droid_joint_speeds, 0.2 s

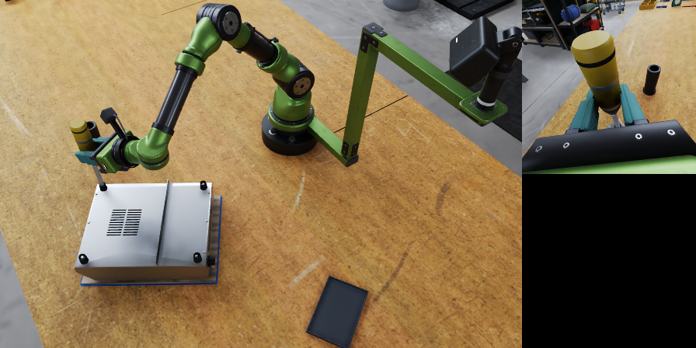R joints 4 37 27 92 -117 92 -86, 546 -52 209, 45 -80 -40, -87 -49 0, 36. Camera 634 804 997, -36 -55 -75, -83 56 -1

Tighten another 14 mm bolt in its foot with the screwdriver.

[-0.01, -0.05, 0.00, -0.04, 0.05, 0.01, -0.09, 0.73]
